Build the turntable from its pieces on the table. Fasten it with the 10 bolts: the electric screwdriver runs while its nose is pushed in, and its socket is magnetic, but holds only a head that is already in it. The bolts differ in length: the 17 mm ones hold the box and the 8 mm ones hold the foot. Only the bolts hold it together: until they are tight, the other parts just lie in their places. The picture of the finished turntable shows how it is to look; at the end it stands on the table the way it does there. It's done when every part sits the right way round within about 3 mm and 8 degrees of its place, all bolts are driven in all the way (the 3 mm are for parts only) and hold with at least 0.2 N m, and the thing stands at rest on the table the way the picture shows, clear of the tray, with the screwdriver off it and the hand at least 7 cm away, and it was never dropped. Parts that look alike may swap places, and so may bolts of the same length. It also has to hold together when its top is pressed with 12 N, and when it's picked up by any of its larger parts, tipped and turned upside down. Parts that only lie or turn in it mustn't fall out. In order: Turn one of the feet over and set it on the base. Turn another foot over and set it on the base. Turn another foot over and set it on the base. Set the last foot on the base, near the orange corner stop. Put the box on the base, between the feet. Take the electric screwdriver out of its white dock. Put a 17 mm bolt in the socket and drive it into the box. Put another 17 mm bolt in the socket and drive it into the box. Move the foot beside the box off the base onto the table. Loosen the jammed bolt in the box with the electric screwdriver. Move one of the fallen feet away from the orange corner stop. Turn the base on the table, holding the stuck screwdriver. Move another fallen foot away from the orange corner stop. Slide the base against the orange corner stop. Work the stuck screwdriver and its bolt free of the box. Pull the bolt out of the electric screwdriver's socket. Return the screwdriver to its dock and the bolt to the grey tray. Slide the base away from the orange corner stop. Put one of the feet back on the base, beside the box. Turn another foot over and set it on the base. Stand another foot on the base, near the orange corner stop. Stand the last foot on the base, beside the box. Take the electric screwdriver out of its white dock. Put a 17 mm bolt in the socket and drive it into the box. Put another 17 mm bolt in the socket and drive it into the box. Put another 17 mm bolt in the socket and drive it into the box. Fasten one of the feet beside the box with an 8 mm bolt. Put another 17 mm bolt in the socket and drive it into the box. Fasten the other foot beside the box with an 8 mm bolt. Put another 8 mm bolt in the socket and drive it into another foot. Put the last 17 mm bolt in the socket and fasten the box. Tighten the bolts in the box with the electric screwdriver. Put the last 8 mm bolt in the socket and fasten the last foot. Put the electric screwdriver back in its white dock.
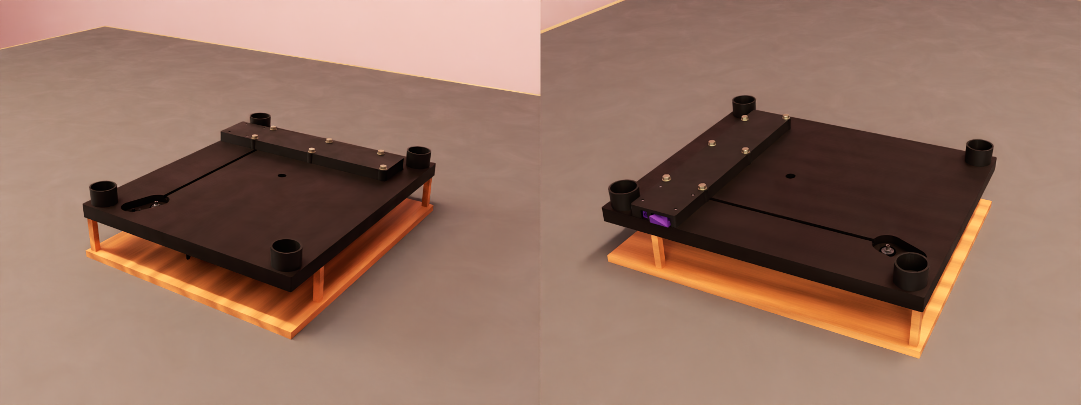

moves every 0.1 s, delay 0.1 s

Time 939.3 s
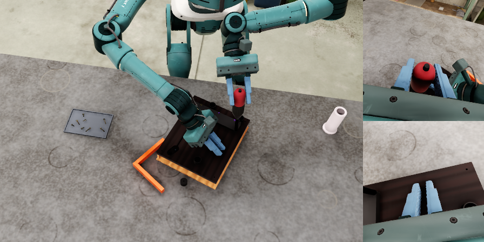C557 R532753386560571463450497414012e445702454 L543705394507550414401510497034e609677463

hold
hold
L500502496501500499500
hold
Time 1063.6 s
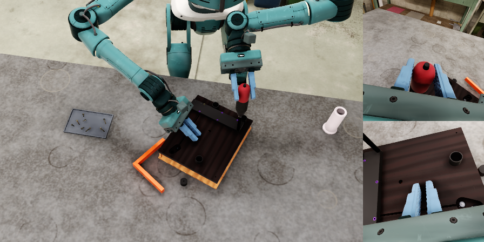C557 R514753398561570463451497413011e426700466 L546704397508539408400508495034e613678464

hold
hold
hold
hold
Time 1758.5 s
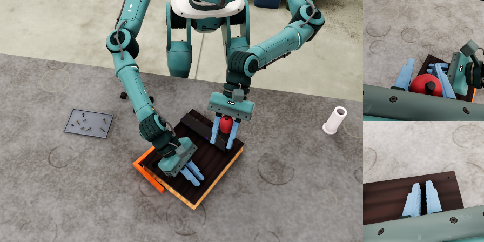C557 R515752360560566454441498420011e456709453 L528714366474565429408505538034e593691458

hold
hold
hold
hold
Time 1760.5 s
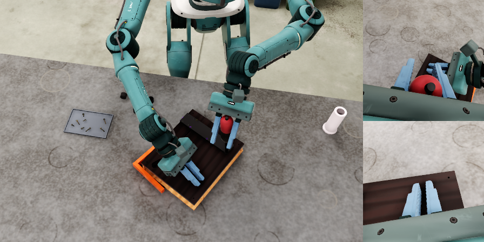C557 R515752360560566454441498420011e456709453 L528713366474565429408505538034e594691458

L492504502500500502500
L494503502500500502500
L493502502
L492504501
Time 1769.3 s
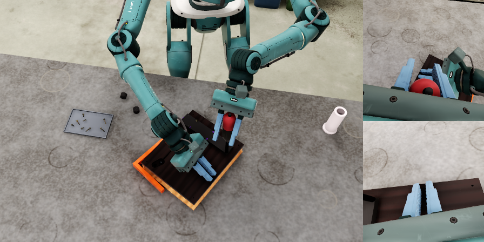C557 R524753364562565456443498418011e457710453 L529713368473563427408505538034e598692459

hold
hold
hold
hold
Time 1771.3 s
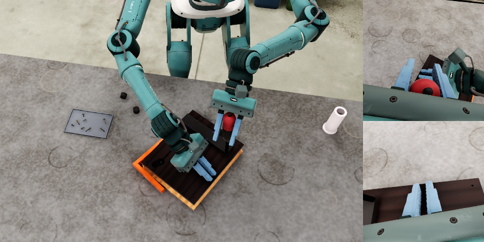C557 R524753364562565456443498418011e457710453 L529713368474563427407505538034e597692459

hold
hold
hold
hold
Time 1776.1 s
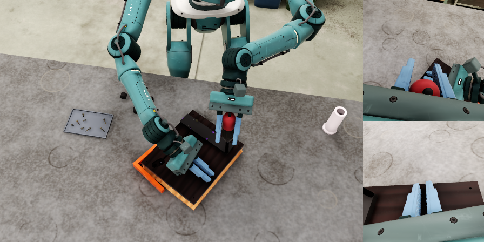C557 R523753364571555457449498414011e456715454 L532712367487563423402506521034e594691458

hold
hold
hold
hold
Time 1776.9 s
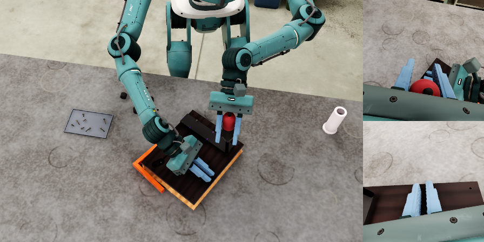C557 R523753364571555457449498414011e456715454 L532712367487563423402506521034e594691458

R499514501 L495503499500500503500
R499516501 L495504499500500502500
R498519501 L494504499500500502500
R498522501 L494504499500500501500
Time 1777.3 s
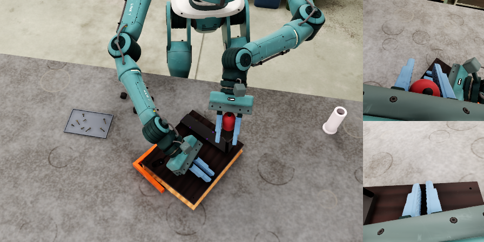C557 R523753363572554456449498414011e457715454 L531712367487563423403507521034e593691458

R498524501
L494504499500500501500
hold
L495504499
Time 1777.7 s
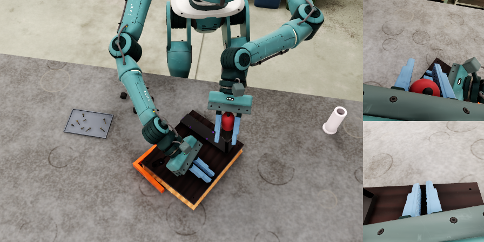C557 R523753363572553456449498414011e457716454 L531712367488563423403508521034e593691458

hold
hold
hold
hold
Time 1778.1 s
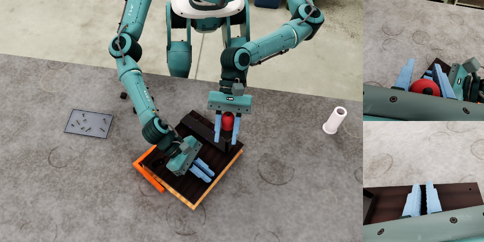C557 R523753363572553456449498414011e457716454 L531712367488562423403508522034e593691458

hold
hold
hold
hold
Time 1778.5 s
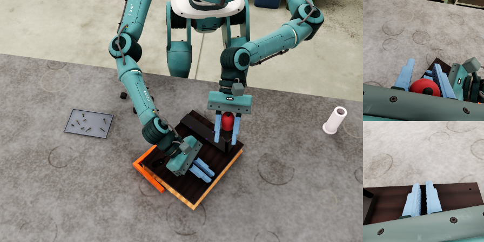C557 R523753363572553456449498414011e457716454 L531712367488562423403508522034e593691458

hold
hold
hold
hold
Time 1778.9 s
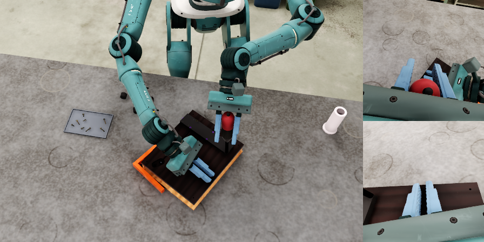C557 R523753363572553456449498414011e457716454 L531712367488563423403508522034e593691458

hold
hold
hold
hold
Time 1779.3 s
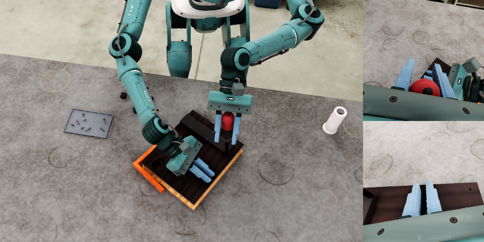C557 R523753363572553456449498414011e457716454 L531712367488563423403508521034e593691458

hold
hold
R498525502
L495504498500500501500
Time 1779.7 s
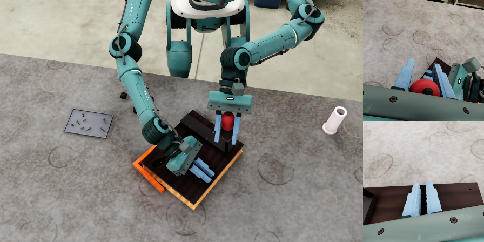C557 R523753363572553456449498414011e457716454 L531712367488563423403508521034e593691458

R498527502 L494504498
R497528502 L494504498500500500500
R497529502
L494504499500500500500
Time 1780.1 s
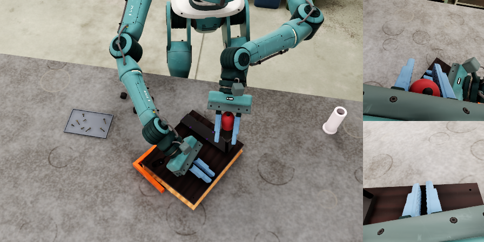C557 R523753363573552456449498414011e458716454 L531712367488563423403508522034e593690458

R497530503
L494504498500500500500
L495505498
hold
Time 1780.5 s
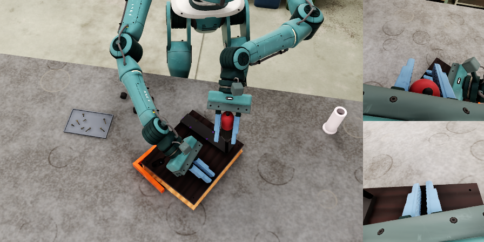C557 R523753363573552455449498414011e458716454 L531712368488562423403508521034e593690458

hold
hold
hold
hold
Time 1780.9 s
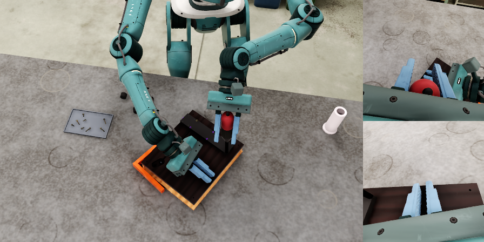C557 R523753363573552455449498414011e458716454 L531712368488562423403508521034e593690458

hold
hold
hold
hold
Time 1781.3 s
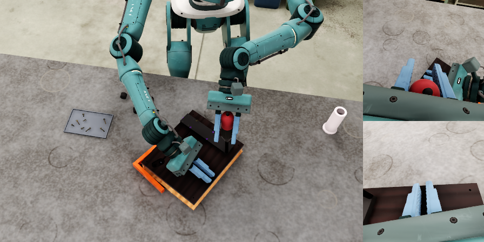C557 R523753363573552455449498414011e458716454 L531712368488562423403508521034e593690458

hold
hold
hold
hold
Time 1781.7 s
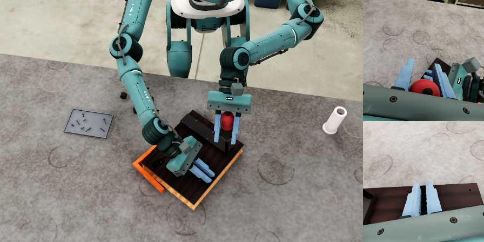C557 R523753363573552455449498414011e458716454 L531712368489563423403509521034e592690458

hold
hold
hold
hold
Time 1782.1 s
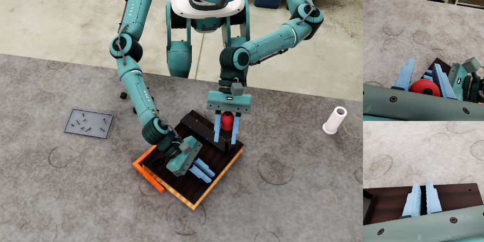C557 R523753363573552455449498414011e458716454 L531712368489562423403509521034e592690458

hold
L494505499500500499500
L492505499
L492505500500500499500
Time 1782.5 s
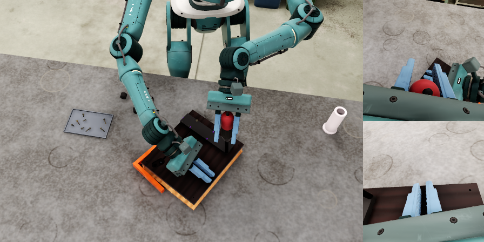C557 R523753363573552455449498414011e458716454 L531712368489562423403509521034e592690458

L491505500499500499500
hold
hold
L492506499500501499500
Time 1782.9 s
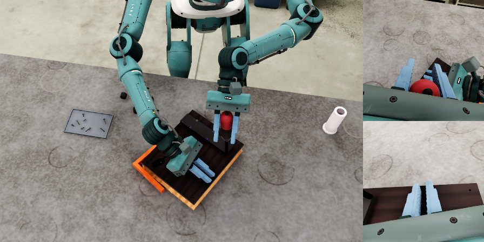C557 R524753363573552455449498414011e458716454 L530712368489562422403510521034e592690458

hold
hold
hold
hold
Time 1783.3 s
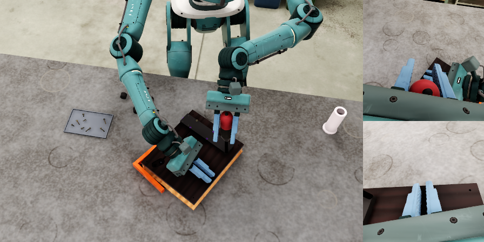C557 R524753363573552455449498414011e458716454 L530712368489562422403510522034e592690458

hold
hold
hold
hold
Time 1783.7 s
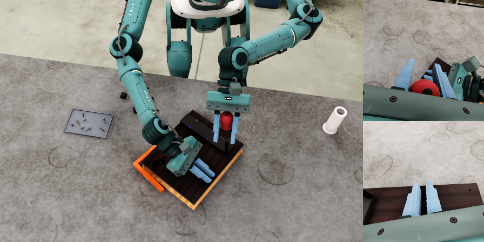C557 R524753363573552455449498414011e458716454 L530712368489562423403510521034e592690458

hold
hold
hold
hold
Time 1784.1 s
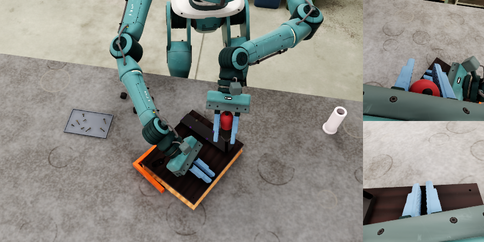C557 R524753363573552455449498414011e458716454 L530712368489562422403510522034e592690458

hold
hold
hold
L492505499
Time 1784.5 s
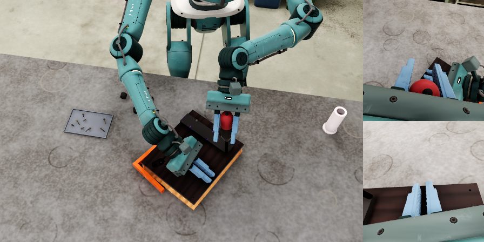C557 R524753363573552455449498414011e458716454 L530712368489562423403510522033e592691458

hold
hold
L492505500499500500500
L492505500499500501500
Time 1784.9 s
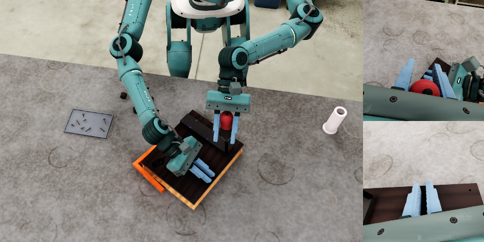C557 R524753363573552455449498414011e458716454 L530712368489562423403510522034e592690458

L493505501499500501500
L492504501498500502500
L492504501
hold
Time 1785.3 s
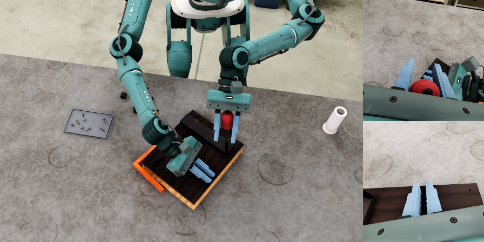C557 R524753363573552455449498414011e458716454 L531712368488561421403509521034e594691458

hold
hold
L491504500
L492505500
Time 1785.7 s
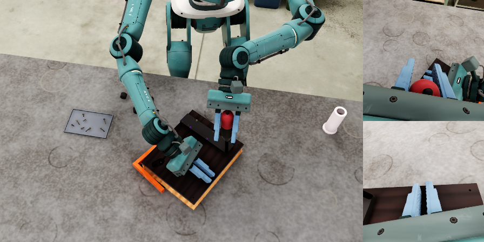C557 R524753363573552455449498414011e458716454 L531712368489561421403509521034e594691458

hold
L492504500
hold
hold
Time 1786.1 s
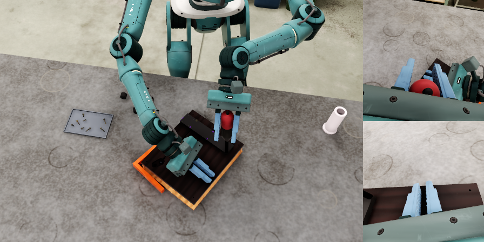C557 R524753363573552455449498414011e458716454 L531712368488561421403509521033e594691458

hold
hold
hold
hold
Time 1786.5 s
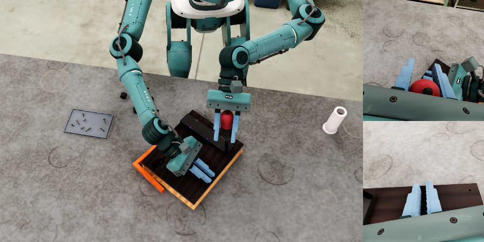C557 R524753363573552455449498414011e458716454 L531712368488560421403509521034e594691458

L492506499
L492505500
hold
hold
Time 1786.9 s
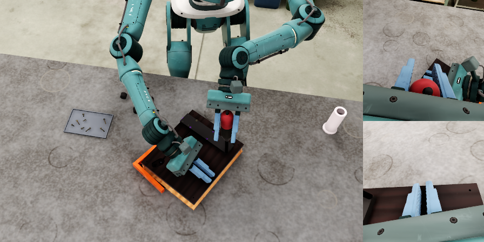C557 R524753363573552455449498414011e458716454 L531712369488560421403509521034e594691458

hold
hold
hold
hold
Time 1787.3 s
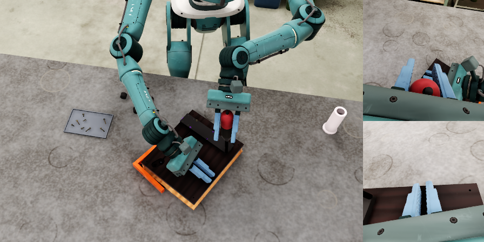C557 R524753363573552455449498414011e458716454 L531712368488560421403509521034e594691458

L491504499500500501500
L489505499500500499500
L488505500500500498500
L487505501500500498500
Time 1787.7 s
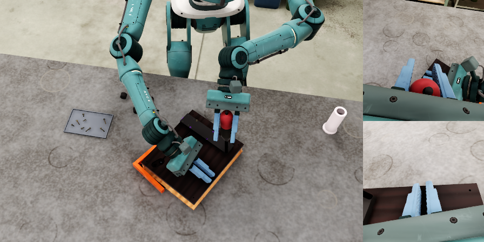C557 R524753363573552455449498414011e458716454 L530712368489560421403510521034e593691458

hold
L488506500
L488505501
hold
